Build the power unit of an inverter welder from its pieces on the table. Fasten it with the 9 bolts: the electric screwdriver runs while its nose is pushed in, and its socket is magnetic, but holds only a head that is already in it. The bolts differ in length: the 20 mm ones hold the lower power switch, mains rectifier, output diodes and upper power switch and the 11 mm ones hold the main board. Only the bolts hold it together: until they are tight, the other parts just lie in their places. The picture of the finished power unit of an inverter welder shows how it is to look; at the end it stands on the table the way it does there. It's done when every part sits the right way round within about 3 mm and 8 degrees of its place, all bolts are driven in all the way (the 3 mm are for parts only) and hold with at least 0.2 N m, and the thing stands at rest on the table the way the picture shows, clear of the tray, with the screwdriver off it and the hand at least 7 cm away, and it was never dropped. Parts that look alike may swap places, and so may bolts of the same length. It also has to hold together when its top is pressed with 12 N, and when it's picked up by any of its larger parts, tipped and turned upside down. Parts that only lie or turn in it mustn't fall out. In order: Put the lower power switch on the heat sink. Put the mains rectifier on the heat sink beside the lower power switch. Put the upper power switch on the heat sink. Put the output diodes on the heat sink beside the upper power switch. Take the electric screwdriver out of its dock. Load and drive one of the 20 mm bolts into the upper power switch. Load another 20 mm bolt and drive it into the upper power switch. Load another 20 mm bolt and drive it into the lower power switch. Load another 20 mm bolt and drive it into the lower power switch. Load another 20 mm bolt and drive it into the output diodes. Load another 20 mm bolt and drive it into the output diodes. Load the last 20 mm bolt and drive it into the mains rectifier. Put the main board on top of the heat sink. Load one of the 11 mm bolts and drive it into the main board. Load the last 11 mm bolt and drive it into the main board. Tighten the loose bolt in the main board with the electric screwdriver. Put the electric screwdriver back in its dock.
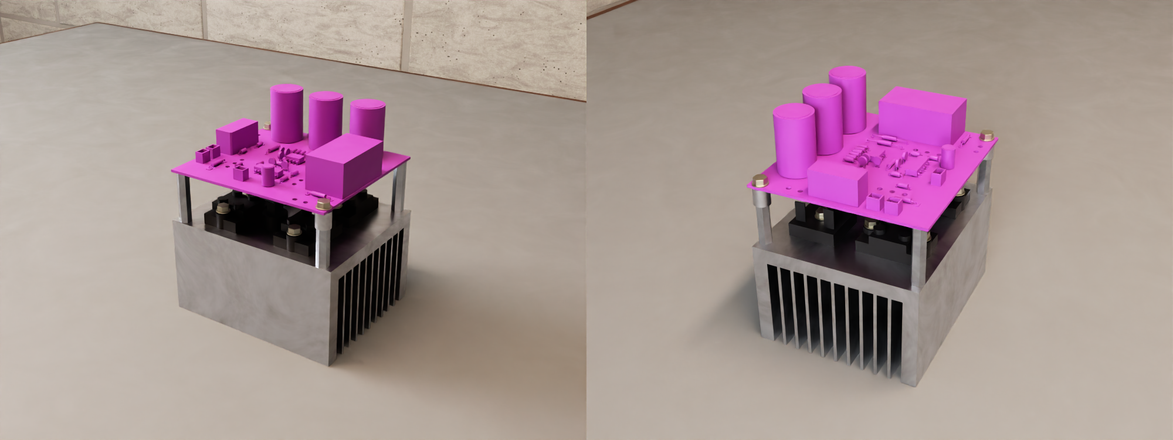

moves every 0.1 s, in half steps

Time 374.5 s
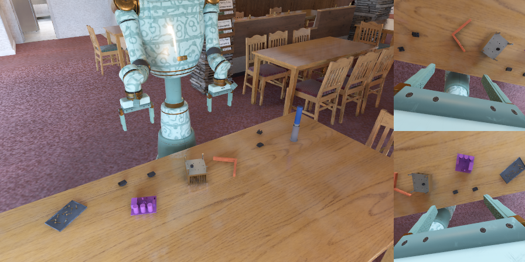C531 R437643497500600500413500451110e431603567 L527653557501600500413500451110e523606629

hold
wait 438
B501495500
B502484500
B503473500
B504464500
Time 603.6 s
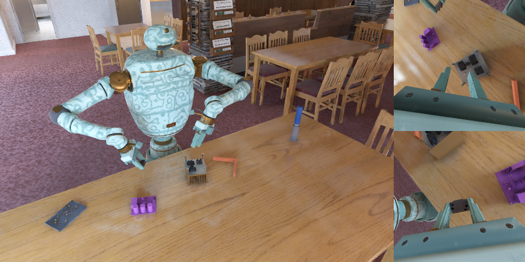C531 R433704512545586523502524403039e341643524 L495684519456587476546544577041e563636589

R576456521488450449500 L509474517508468534500
R575456522483456446500 L509474517510468535500
R573454521479458444500 L510474515510468535500
R571454520477460443500 L510474515508468534500
R571452520477460440500 L509474517510470535500
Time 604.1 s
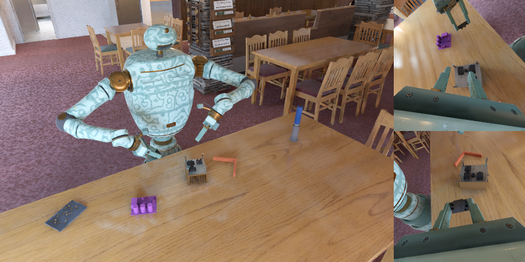C531 R452693517569563535548497412039e347652523 L498677523440573466506546589041e570639602

R574450520477462440500 L511472518510470535500
R572452519477466440500 L512472516511472536500
R571454520472470440500 L511472518515476538500
R570454519470478439500 L509474517517480539500
R569452517467486437500 L509472517518482540500
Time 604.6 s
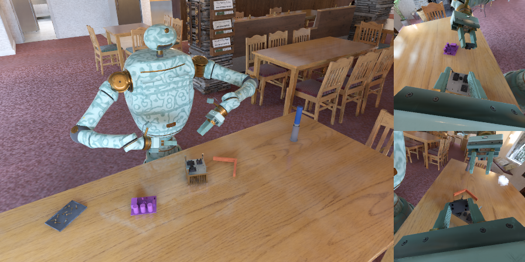C531 R471680522583532547556449435039e359669525 L501670527428555458471531590041e574643614

R569452517468492435500 L511472518518482540500
R569450517466496434500 L511472518517482542500
R569450517466496434500 L512472516517482542500
R565452515465496436500 L512474516518482540500
R559456513469496441500 L513476514516484537500
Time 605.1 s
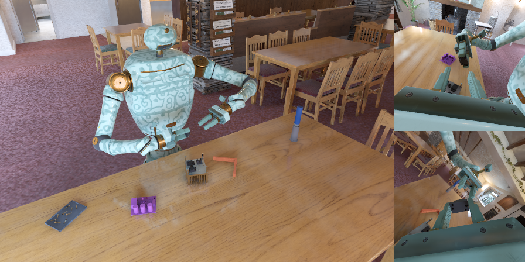C531 R489668526588496548517410460039e380688534 L504663531419534452450501586041e576647624

R549464514474498448500 L509478512513488530500
R537474512481498464500 L506484510509490524500
R521482507488500477500 L503490506507494516500e501498514
R508490502 L501494503
R502496501
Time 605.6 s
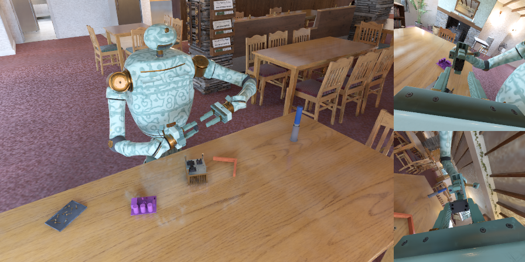C531 R497662528583478551490404474039e394693540 L506660533418522448444485582041e576647630

R499500502500500500500
hold
hold
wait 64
L495500497
L490500494
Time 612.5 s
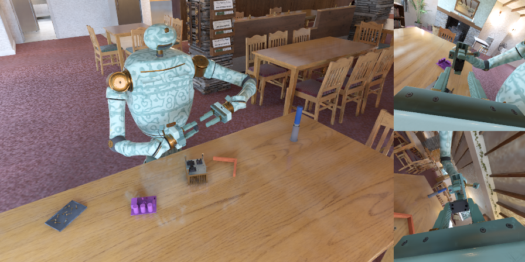C531 R497662528583478551490404474039e394693540 L505660533418522448444485582041e576648629

L482502487
L478504485499502502500
L475504483
L477504484
L477504487
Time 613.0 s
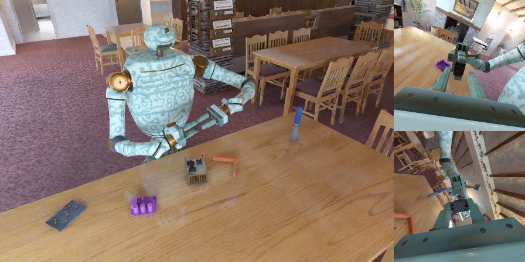C531 R497662528583478551490404474039e394693540 L500661529417521449445485582041e574650623

L481504489
L484502491
L486502492
L489502496
L492502498
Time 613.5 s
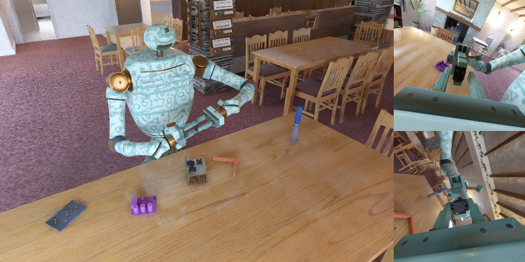C531 R497662528583478551490404474039e394693540 L496662526417522449445485582041e573651620

hold
hold
L500500500500500500477
hold
hold
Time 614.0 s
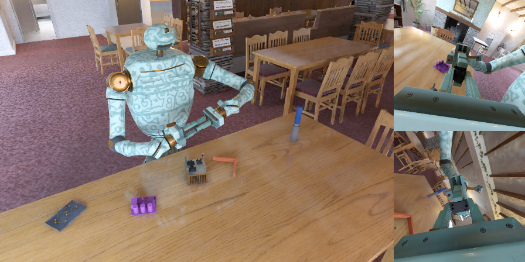C531 R497662528583478551490404474039e394693540 L496662526417521449445485582024e573651619

hold
hold
L499498502500500500492
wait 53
R500500500500500500517
hold
hold
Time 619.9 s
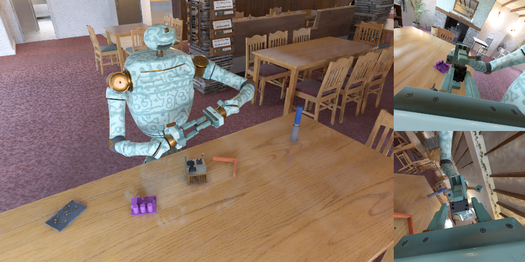C531 R497662528583478551490404474056e394693540 L496662526417521449445485582024e573651619

hold
R496498500 L500500500
R491500495
R481504489
R471508483
R460510477 L500502500499500497500
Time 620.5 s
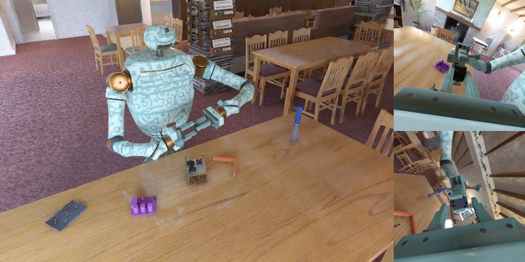C531 R494663526583478551490404474056e392692540 L496662526417521449445485582024e573651619

R454512471 L501506498502502492500
R452514470503500506500 L500512496504502486500
R453514469509500517500 L501522491504504477500
R453514466515500530500 L500530488506506466500e507452465
R454516464524500546500 L501536487507506460500
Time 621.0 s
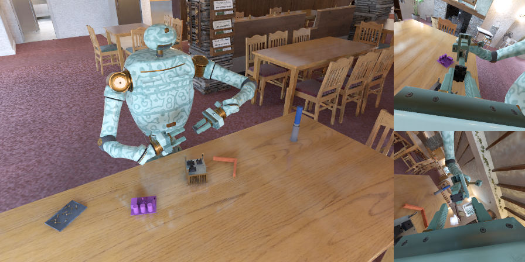C531 R482667518585484550501405468056e381689536 L496667524420536452446491584024e574645614

R454518464530500556500 L505538484508506458500
R451518465533500563500 L506540485508508458500
R451518465534502566500 L508538486511508458500
R451518465534506566500e444416449 L507538488511510458500
R452518463535512564500 L507536488511510460500
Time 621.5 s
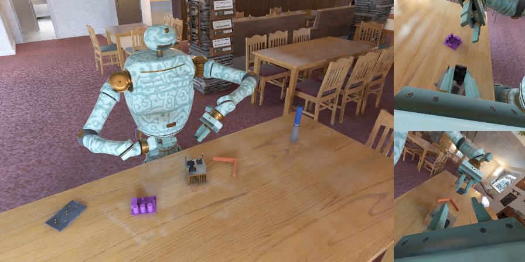C531 R469671509586518548546433443056e364671523 L497677520436566462452503587024e572633602

R450518462533518563500 L507536488511512460500e473456443
R450518462530522564500 L508534486511512460500
R450518462530526564500 L507534488512514459500
R448518461530530564500 L507536488514514460500
R448518461528534560500 L507534488513514461500
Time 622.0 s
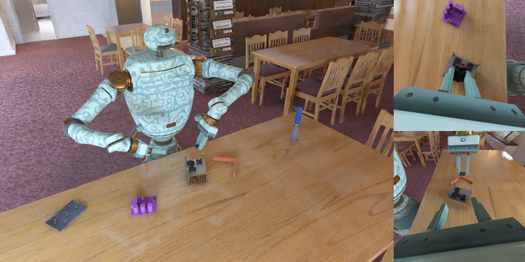C531 R457676498575551541555484418056e355653517 L499687517460589477465508593024e563624587

R448516461524536558500 L508532486515514462500
R447514463523542557500 L509532489516514463500
R448514461519546555500 L509532489515516465500
R448516461517550554500 L509534489514516467500
R448514461514550552500 L508534491514512471500
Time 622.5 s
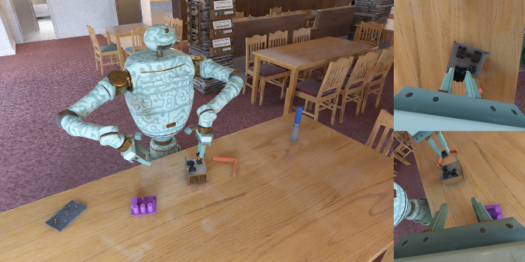C531 R443680488556578528518522404056e353642514 L501696513488599494480504598024e548621573

R451512465512546548500 L504538493511508476500
R459510472509538540500 L502540497506506485500
R472506481507526527500 L500542500
R483504490504516516500 L500536500
R493502496502506508500 L499526502498500499500
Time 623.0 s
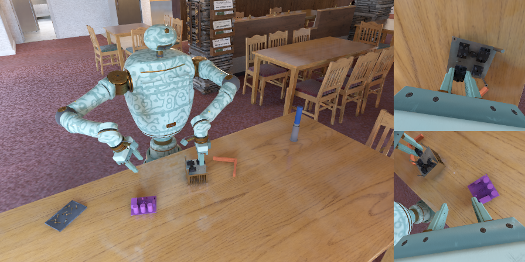C531 R434683481538590521481530407056e354638512 L502706512499600500485500599024e541626568

L499514502
hold
L502500501
hold
hold
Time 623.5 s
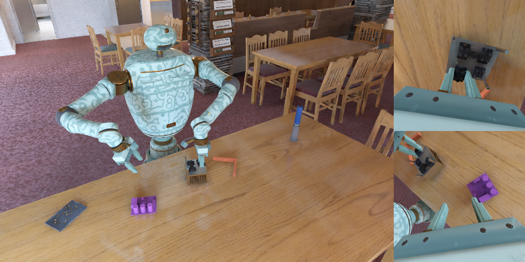C531 R434683481537591521480530407056e355638512 L502708512500600499485501599024e541627568

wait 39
L499502502
L500506500
L500514500
L500518500
L498518499
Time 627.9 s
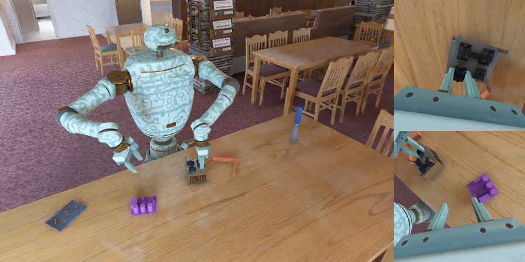C531 R434683481537591521480530407056e355638512 L502711512500600500485500599024e540629568

L498516499
L499516502e495504497
L499512502
L499506502
L499506502
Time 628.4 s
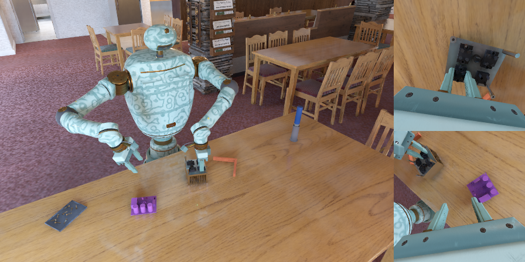C531 R434683481537591521480530407056e355638512 L502714512500600499485501599024e539631568

hold
L500502500
hold
hold
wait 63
L500502500500500500514
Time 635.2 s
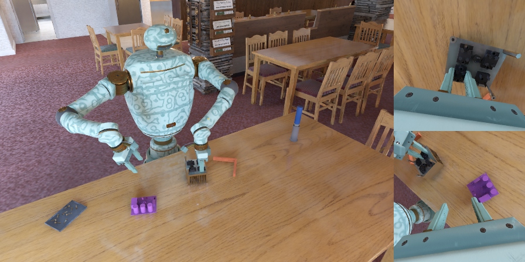C531 R434683481537591521480530407056e355638512 L502715512500600499485500599027e539631568

L500502500500500500504
hold
hold
L500498500
L500490500
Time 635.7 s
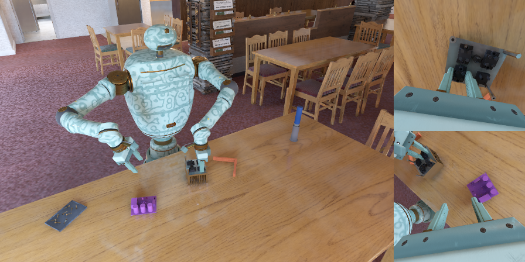C531 R434683481537591521480530407056e355638512 L502715512500600500485500599028e539631568

L500480500
L500466500
L501456503
L501446503
L506444506500498500500
